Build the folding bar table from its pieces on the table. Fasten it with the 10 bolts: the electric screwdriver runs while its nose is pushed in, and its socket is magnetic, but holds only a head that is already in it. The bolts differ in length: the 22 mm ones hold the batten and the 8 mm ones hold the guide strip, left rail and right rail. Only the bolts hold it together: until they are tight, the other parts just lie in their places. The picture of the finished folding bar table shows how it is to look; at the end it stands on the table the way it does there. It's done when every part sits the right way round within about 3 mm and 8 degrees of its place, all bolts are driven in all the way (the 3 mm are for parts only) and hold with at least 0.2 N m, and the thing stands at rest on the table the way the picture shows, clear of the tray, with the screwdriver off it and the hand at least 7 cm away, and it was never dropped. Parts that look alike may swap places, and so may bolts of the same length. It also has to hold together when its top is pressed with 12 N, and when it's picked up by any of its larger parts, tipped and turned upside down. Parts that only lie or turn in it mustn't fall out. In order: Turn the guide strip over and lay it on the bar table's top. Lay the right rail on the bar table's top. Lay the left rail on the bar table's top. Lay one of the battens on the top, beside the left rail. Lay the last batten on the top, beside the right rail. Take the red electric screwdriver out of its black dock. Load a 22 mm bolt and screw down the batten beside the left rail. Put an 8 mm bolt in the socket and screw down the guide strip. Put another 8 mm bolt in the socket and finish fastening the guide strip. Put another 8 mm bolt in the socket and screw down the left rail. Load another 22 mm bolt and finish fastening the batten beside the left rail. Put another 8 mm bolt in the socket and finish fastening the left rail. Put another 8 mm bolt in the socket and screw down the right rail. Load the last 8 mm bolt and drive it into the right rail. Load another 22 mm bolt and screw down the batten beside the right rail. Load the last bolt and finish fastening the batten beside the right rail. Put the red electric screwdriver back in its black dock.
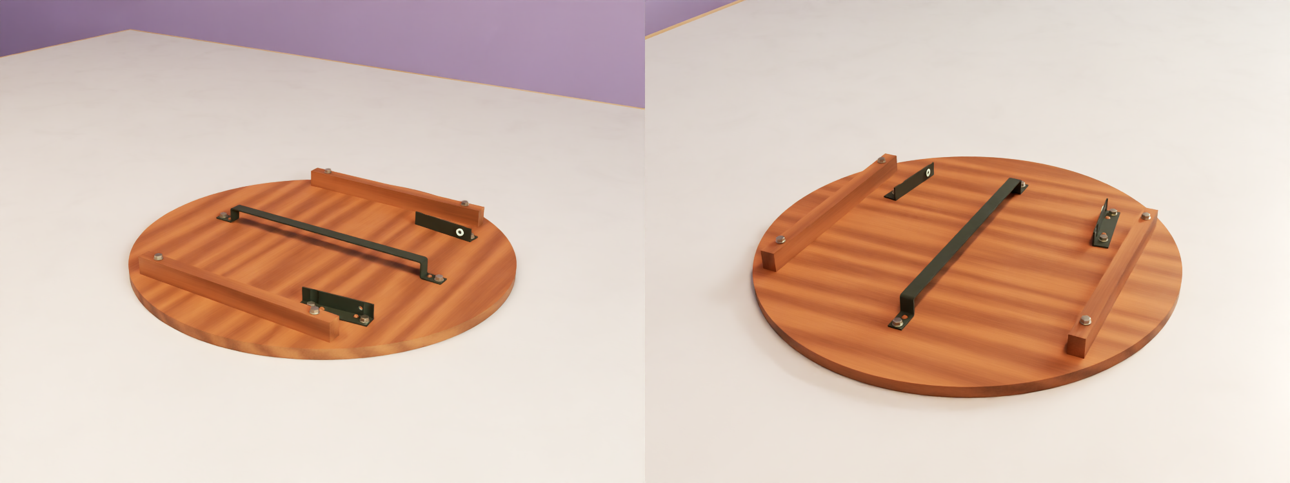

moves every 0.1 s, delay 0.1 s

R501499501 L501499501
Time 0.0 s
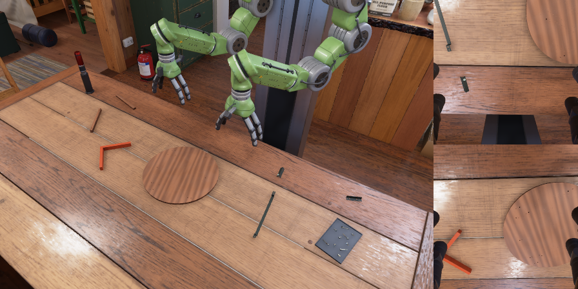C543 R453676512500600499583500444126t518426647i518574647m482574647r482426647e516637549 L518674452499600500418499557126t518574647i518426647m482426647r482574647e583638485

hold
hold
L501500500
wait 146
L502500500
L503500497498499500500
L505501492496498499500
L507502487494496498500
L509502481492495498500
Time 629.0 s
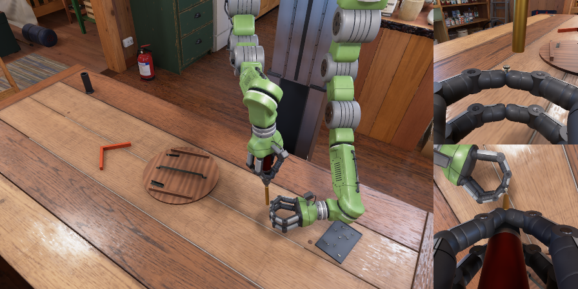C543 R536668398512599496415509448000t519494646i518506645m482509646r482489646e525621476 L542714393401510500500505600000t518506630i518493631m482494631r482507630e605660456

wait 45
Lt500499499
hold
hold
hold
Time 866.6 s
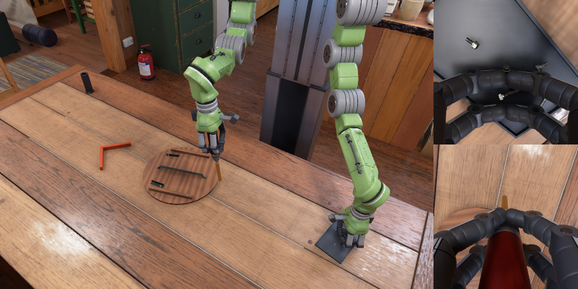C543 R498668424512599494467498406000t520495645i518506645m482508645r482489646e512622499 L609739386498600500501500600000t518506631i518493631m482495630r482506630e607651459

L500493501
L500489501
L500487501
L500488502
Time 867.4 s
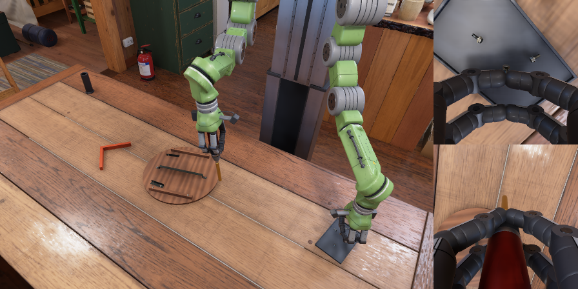C543 R498668424512599494467498406000t520495645i518506645m482508645r482489646e512622499 L609733386498600500501500600000t518506631i518493631m482495630r482506630e607650461

hold
hold
Li500510494
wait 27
L498498501i500510493
L497496502
L491493504
L484491507
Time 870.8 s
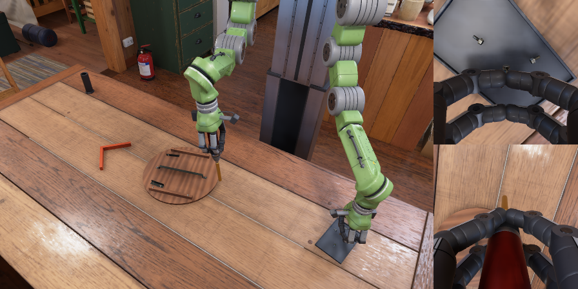C543 R498668423512599494467498406000t520495645i518506645m482508645r482489646e512622499 L608732386498600500501500600000t518506631i518493631m482495630r482506630e606650462

L474489510
L464490513
L456490515
L450491517500500502500
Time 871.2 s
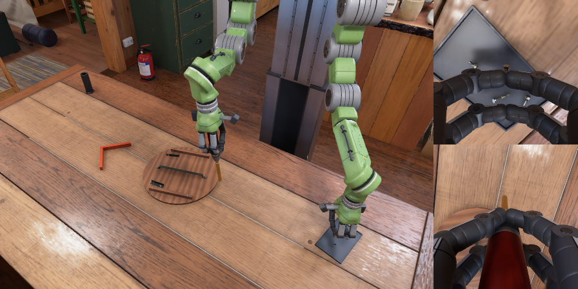C543 R498668424512599494467498406000t520495645i518506645m482508645r482489646e512622499 L598728389498600500502500600000t518506631i518493631m482495630r482506630e604649465

L447491518500499504500
L447492519500499507500
L447492518500500510500
L448492518500501513500
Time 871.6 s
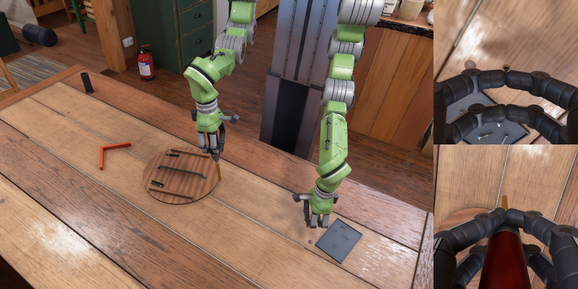C543 R498668424512599494467498406000t520495645i518506645m482508645r482489646e512622499 L577725396494600500501500600000t518506631i518493631m482495630r482506630e601648470

L448492518500501517500
L448493519500500521500
L449492518500500525500
L449492518500501528500
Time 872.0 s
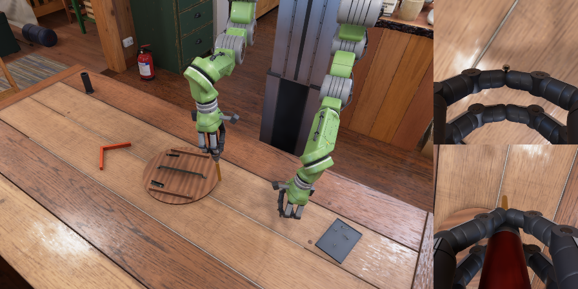C543 R498668424512599494467498406000t520495645i518506645m482508645r482489646e512622499 L555722404473596500501501600000t518506631i518493631m482495630r482506630e601648474

L449493518499501531500
L450495518499501534500
L452495518499501536500
L454495516499501538500
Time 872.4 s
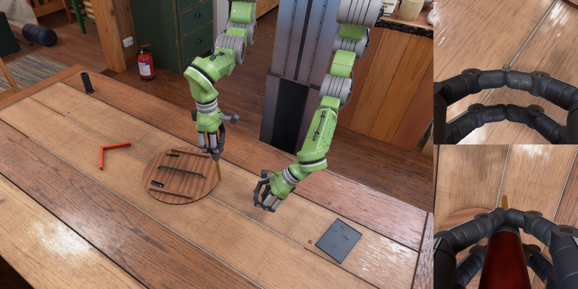C543 R498668424512599494467498406000t520495645i518506645m482508645r482489646e512622499 L530719412432573500502502600000t518506631i518493631m482495630r482506630e603652480

L457495515499501537500
L461495513499500535500
L468495511499500531500
L475495508499500525500
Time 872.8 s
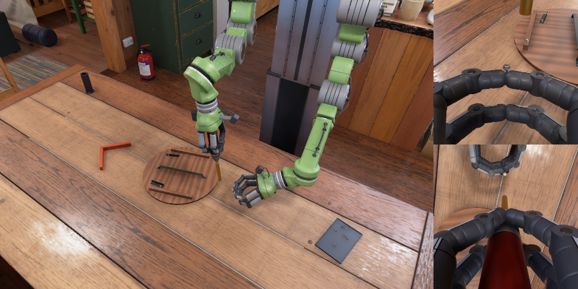C543 R498668424512599494467498406000t520495645i518506645m482508645r482489646e512622499 L512716418406533500502504600000t518506631i518493631m482495630r482506630e602658477

L483494505499499518500
L491494502499499510500
L496496502499500505500
hold
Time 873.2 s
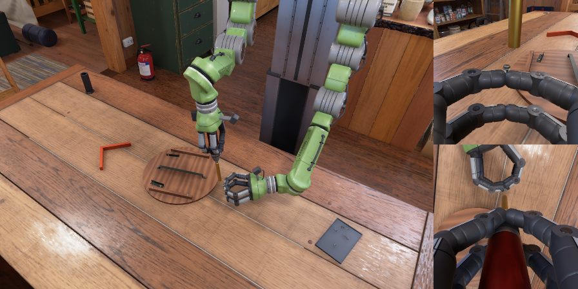C543 R498669423512599494467498406000t520495645i518506645m482508645r482489646e512622499 L506714419401513500500505600000t518506631i518493631m482495630r482506630e599660474

L501500501500500501500
hold
Lt500495498
hold
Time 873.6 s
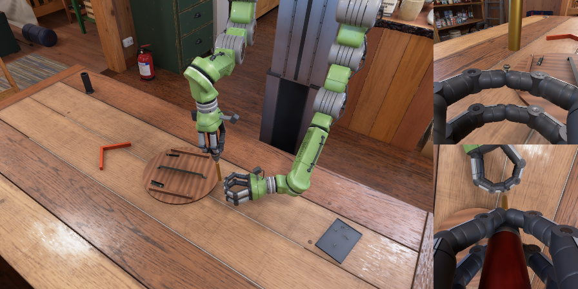C543 R498668424512599494467498406000t520495645i518506645m482508645r482489646e512622499 L505714419401511500500505600000t518505631i518493631m482495630r482506630e599660473

hold
hold
hold
L500499501
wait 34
Lt500496498
hold
hold
hold
hold
hold
Lt500495497i500512491m500509495r500491495
L500498502501500500500t500494496i500514489m500511493r500489493
L499498503503499500500t500493496r500488493
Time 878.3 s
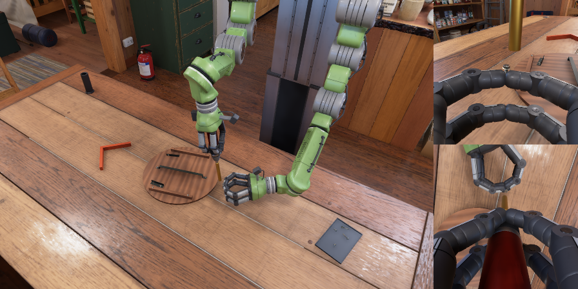C543 R498668424512599494467498406000t520495645i518506645m482508645r482489646e512622499 L505714419401511500500505600000t518505631i518493631m482495630r482506630e599660473

L497498504506499500500
L497497506508499500500
L496496506509499501500
L496496505509499501500
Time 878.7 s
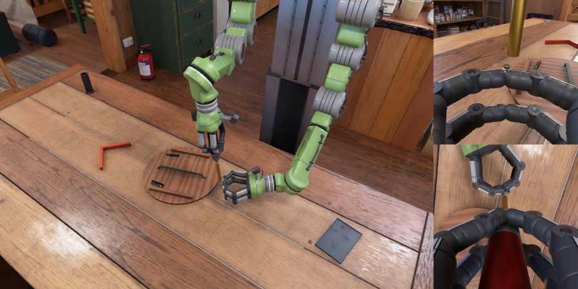C543 R498668424512599494467498406000t520495645i518506645m482508645r482489646e512622499 L504713421401511499499496600000t518505631i518493631m482495630r482506630e599660474

L496497504507499500500
L498498503504499500500
L500498502502500500500
L500497502
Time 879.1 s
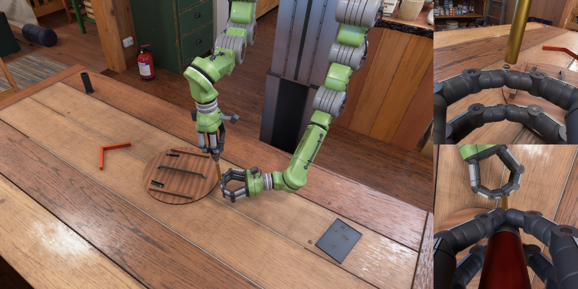C543 R498668424512599494467498406000t520495645i518506645m482508645r482489646e512622499 L502712422401510499498487599000t518505631i518493631m482495630r482506630e599660475

L500496502
hold
L500497501
hold
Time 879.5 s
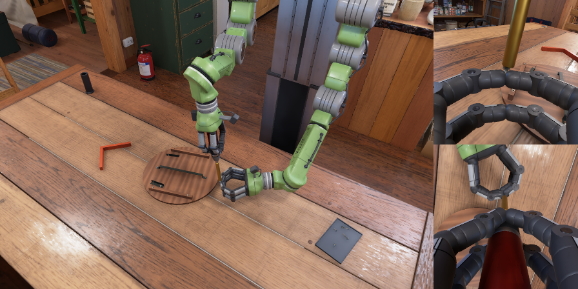C543 R498668424512599494467498406000t520495645i518506645m482508645r482489646e512622499 L502711422401510500498487599000t518505631i518493631m482495630r482506630e600660476

L500497501
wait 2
L500499502
Li499515489
L500498502
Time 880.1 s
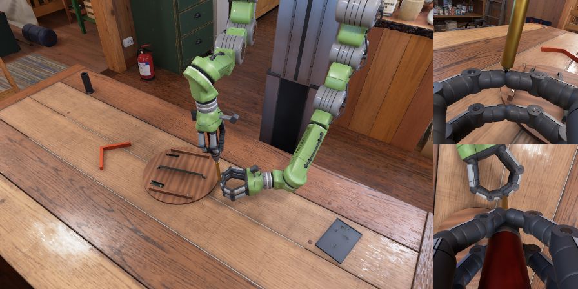C543 R498668424512599494467498406000t520495645i518506645m482508645r482489646e512622499 L502711422401510500498487599000t518505631i518493631m482495630r482506630e600660476

L501498502
hold
L500499502499500500500
L500499502497500500500
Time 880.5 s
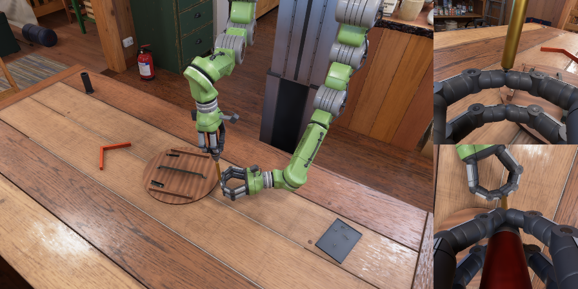C543 R498668424512599494467498406000t520495645i518506645m482508645r482489646e512622499 L502711423401510499498487599000t518505631i518493631m482495630r482506630e600660476

L500499500494501500500i499515489
L500499499491501500500i499515489
L500498497489501500500i499515489
L500498498490501500500i499515489
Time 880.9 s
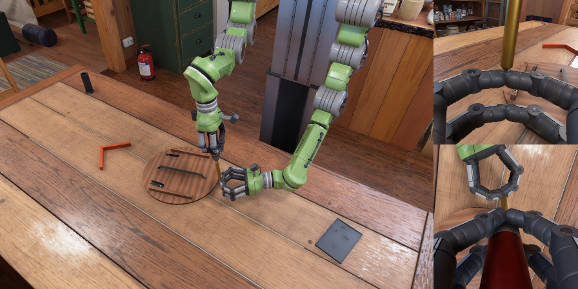C543 R498668424512599494467498406000t520495645i518506645m482508645r482489646e512622499 L502711422401510499499496600000t518505631i518493631m482495630r482506630e600660476

L500497498494501500500i499515489
Li499515489
L500498500499500500500i499515489
L500498501i499515489
